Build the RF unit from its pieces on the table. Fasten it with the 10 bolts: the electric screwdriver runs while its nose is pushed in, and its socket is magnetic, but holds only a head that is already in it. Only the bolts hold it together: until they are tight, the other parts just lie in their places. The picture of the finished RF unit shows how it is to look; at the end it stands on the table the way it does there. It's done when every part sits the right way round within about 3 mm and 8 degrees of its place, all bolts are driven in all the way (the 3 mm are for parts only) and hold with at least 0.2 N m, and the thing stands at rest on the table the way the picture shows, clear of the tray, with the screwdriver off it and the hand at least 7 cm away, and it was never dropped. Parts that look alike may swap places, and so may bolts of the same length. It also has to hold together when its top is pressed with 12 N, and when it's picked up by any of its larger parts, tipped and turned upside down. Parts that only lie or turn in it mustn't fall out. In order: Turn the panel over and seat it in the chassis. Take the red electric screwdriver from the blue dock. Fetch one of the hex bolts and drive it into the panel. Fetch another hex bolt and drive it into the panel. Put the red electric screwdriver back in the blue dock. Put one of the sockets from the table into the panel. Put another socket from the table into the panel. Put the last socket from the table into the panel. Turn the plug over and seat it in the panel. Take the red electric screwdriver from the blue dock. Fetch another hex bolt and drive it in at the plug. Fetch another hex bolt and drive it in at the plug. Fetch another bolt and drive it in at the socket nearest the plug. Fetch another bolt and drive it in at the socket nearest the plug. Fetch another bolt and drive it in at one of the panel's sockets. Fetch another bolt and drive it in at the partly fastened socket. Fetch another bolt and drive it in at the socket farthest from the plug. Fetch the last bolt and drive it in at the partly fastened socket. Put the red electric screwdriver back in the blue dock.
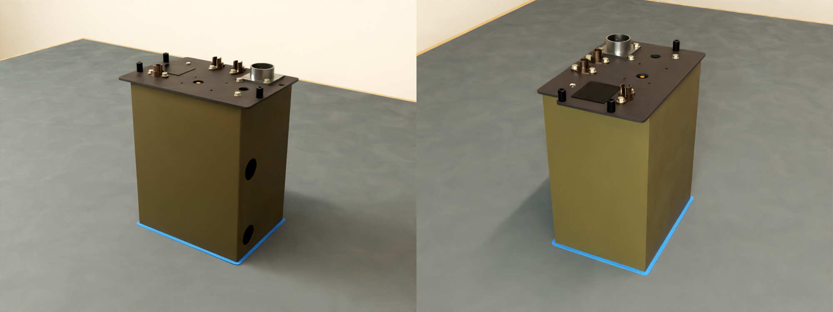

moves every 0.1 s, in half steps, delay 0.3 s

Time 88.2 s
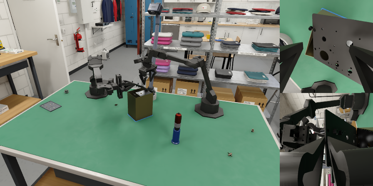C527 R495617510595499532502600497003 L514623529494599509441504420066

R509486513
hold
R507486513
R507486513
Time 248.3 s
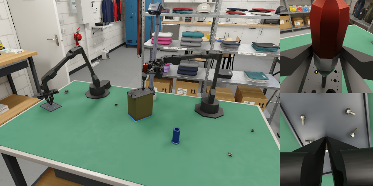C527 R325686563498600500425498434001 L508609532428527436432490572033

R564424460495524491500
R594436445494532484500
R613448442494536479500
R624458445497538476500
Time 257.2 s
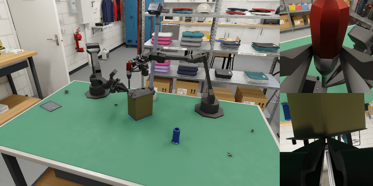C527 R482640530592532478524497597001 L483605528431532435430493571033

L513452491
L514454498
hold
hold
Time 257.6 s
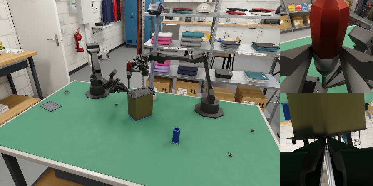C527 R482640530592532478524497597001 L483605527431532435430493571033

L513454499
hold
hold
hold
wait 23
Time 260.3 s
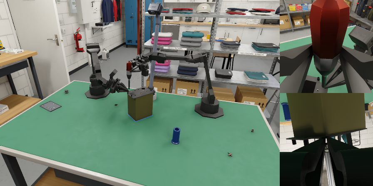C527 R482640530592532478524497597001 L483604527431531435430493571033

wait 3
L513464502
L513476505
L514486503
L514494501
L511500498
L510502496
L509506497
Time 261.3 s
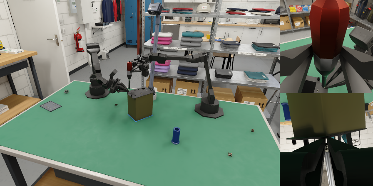C527 R482640530592532478524497597001 L484605527430529434430492571033

L507508496
L507510496
L506512497
L504510499
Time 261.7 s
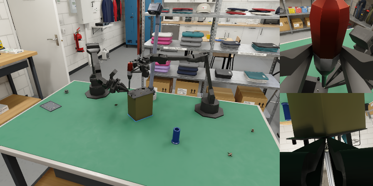C527 R482640530592532478524497597001 L484605527429528435431491571033

L501508499
L500496500
L497484503
L494468511
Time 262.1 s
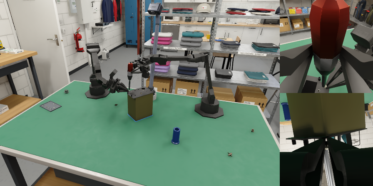C527 R482640530592532478524497597001 L485606526430527434430492571033

L492448512
L494438511
hold
L498452513
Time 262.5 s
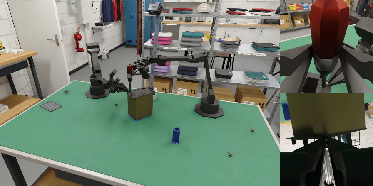C527 R482640530592532478524497597001 L484609526431531434430494571033

hold
hold
hold
hold
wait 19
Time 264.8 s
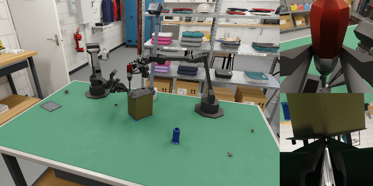C527 R482640530592532478524497597001 L484607526432532434429494570033

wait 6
R501496501499498501514
R501496501499498501508
hold
hold
hold
hold
hold
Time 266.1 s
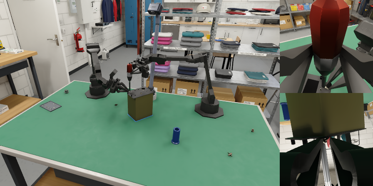C527 R482640531592532478524497597009 L484607526432532434429494570033

hold
hold
hold
hold
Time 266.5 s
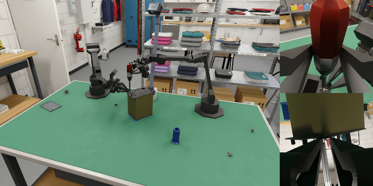C527 R482640531592532479524497597009 L484607526432532434429494570033

hold
hold
hold
hold
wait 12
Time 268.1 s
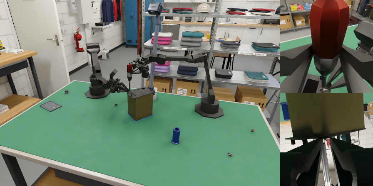C527 R482640531592532479524497597009 L484607526432532434429494570033

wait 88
R494482500499500499500 L508438500500502511500
R482460501497502494505 L525410483498498513500
R474440508500496497500 L544404456498492513500
R472424517504486502500 L566410427499482514500
R496434534516470515500 L587424400499474514500
R528454548527458529500 L601450385498470510500
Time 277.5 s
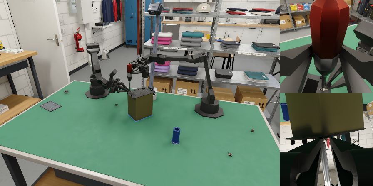C527 R482640531592532479523496597013 L484607526432532434429495570033

R546480553534454548500 L609462385498468507500
R552500550535458561500 L616464390498470507500
R540510537531468572500 L620464397500470508500
R521510519524482579500 L622466403498470510500
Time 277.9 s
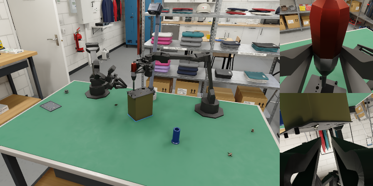C527 R480633535592539493513486598014 L493603515439532427422494563033

R507506499514498583500 L628470409497468508500
R499498484504512584500 L631474414495468507500
R496490469493524580500 L633478420495468507500
R493480460483532576500 L634480424495470507500
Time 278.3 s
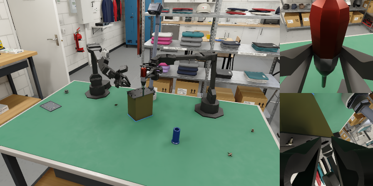C527 R486635542570568521505466594014 L509605499452534419413494549033

R493470454478538567500 L637482430495470507500
R495464456474540557500 L640486436495470507500
R497464459473538544500 L641490443494468505500
R500470465473534533500 L641494449494468505500
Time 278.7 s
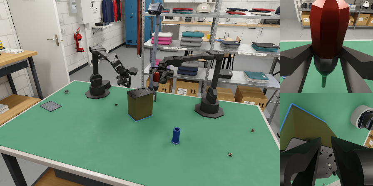C527 R485637539535592518530471591014 L527607487466534412406495534033

R501478475477524522500 L640498454494470505500
R501488486483514511500 L643502460491470505500
R500492494489506502500 L636502467491472505500
R500492497 L627502475493474504500
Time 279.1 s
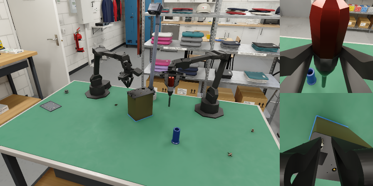C527 R484634533509600502555493583014 L547610477481534408402495518033

L611498481493476504500
L597496487493480504500
L580494489493484504500
L564492492493486504500
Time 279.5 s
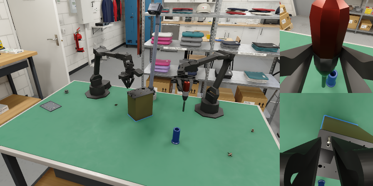C527 R484635531503600496560502580014 L568615472496533406400495503033

L547488495
L530484497
hold
hold
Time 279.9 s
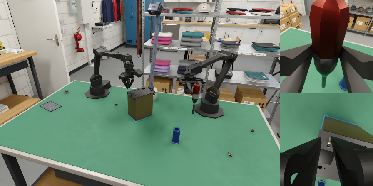C527 R484635531503600496560502580014 L580618470505533406400495493033

hold
hold
hold
hold
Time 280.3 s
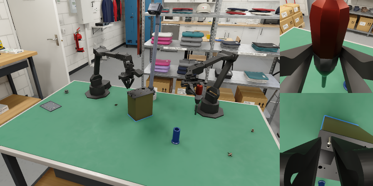C527 R484635531503600496560502580014 L583618470507533406401495491033

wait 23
R503488503497496497500
R505498506499488499500
R508508506499484499500
R510516507501484499500
R508516506500488497500
R504512504
hold
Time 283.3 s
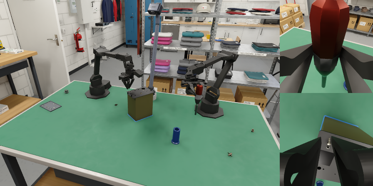C527 R484636531503600496557502582014 L583618470507533406401495491033

hold
hold
hold
hold
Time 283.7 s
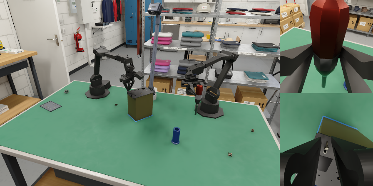C527 R485640532503600497553501585014 L583618470507533406401495491033

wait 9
R501480501
R501474501497498497486
hold
hold
hold
hold
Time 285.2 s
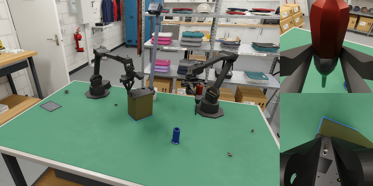C527 R484640532502600498553501585012 L583618470507533406401495491033

hold
hold
hold
hold
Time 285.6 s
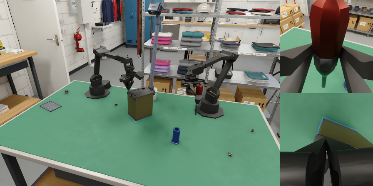C527 R484640532502600498552501585000 L583618470507533406401495491033

hold
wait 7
R504478499496500496514
R504478499496500496509
hold
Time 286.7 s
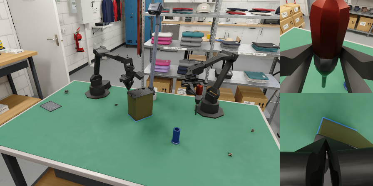C527 R484640532502600498552501585000 L583618470507533406401495491033

hold
hold
hold
hold
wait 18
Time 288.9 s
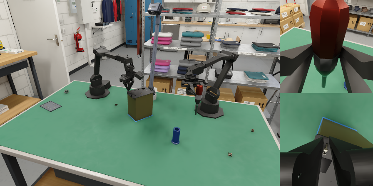C527 R484639532502600498552501585008 L583619470507533406401495491033

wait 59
R506480497494502497503
R509478495493506495500
R509480495493510495500
R507486496
R504494499494506497500
hold
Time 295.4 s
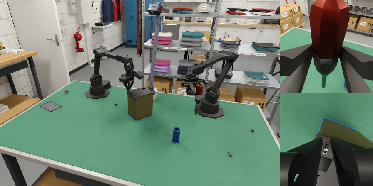C527 R484639532502600497554501584011 L584619470507533406401495491033

R500494503
hold
hold
hold
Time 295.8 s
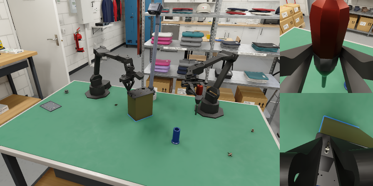C527 R485640532502600496557502582011 L584619470507533406401495491033

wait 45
R503482503
R503476503496500496489
hold
hold
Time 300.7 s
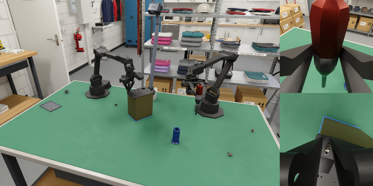C527 R484641532502600496557502582011 L584619470507533406401495491033

R501474499496500496500
hold
R501474499
hold
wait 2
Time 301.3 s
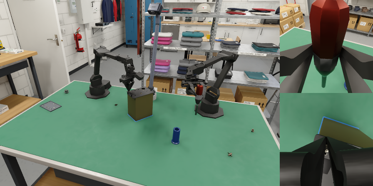C527 R485640532502600497557502582001 L584619470507533406401495491033

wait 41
R500466497 L492476500494502503500
R497446497497496491500 L472472505497506503500
R494438497501488480500 L444468514500512503500
R493442498508476465500 L414460522503520503500
R489452497510470447500 L394454533507524505500
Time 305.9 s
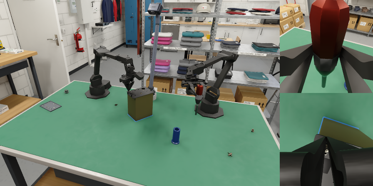C527 R484640532502600497557502582001 L584619470507533406401495491033

R490460498511468430500 L381452539507528505500
R493466498507474420500 L375448545507530505500
R497466500502482411500 L374446552506532503500
R503466500494492408500 L373444555503534503500
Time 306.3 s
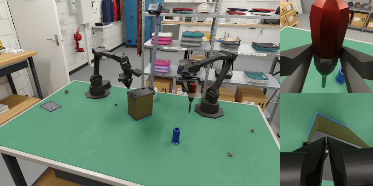C527 R484636532518598505543487589001 L572616474499537407400497500033

R504466499485504407500 L373440558503534503500
R503466497475512411500 L375438559500534503500
R500468494466520417500 L379436563499534501500
R496470493457522428500 L381436566497536503500
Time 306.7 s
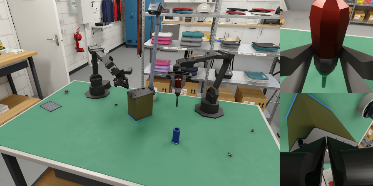C527 R483635532558580513521470593001 L553612482485542410401498516033

R493472493453522443500 L383436571496536504500
R490476493453522459500 L385434574494534505500
R489482491459520470500 L387432575493534504500
R490496493470516479500 L390432578493532507500
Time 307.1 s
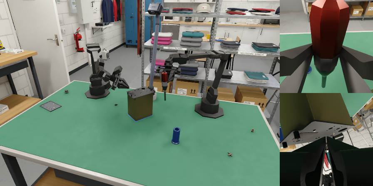C527 R484634531587549497516479597001 L535607491470544415406501534033

R492512494 L392432578491532508500
R493520495 L394434580493532510500
R494522497497504497500 L394436582492530512500
R496518496 L395438584494528517500
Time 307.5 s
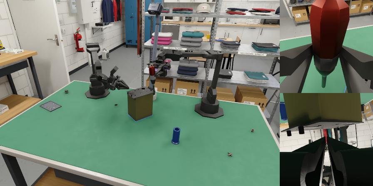C527 R483635531592534481522497598001 L518602503457543421413503549033

L396440582495526518500
L402444577498524521500
R499494496 L412446570499520523500
R499494496 L424452559501516524500
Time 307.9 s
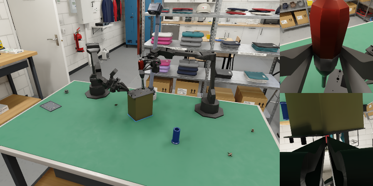C527 R482639531592533479523498597001 L501597515444540427422503562033

L437458553499512523500
L452468542499510520500
L468478530
L485476514
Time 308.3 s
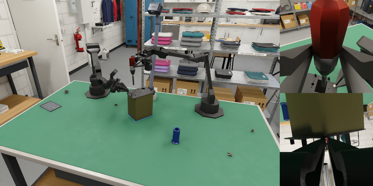C527 R482640531592533479523498597001 L487596525434536433428498570033

L502462496498500515500
L513454488498498515500
L516462485
L518462484
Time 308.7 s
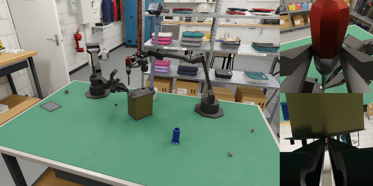C527 R482640531592533479523498597001 L481598530431534436430495572033

hold
hold
hold
L519438488
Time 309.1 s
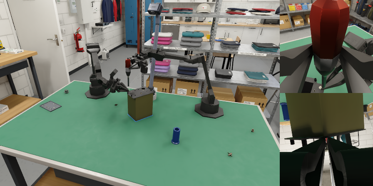C527 R482640531592533479523498597001 L481601529431533435430494571033

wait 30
L519442491
L520446495
L523452492
L523454487
L523454487
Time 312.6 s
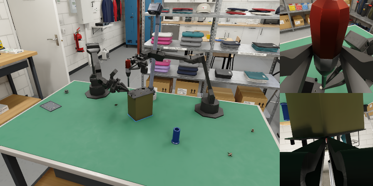C527 R482640531592533479523498597001 L481601529431533435430494571033

L522450488
L519448488
L517446489
L516448491
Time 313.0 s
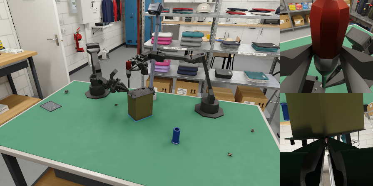C527 R482640531592533479523498597001 L482603529431533435430494571033

L517454489
L516456485
L513454482
L512452481
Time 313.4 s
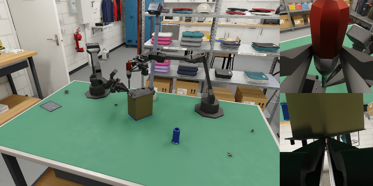C527 R482640531592532479523497597001 L482604529431533435430494571033

L512450478
L512452483
L513454493
L513456499
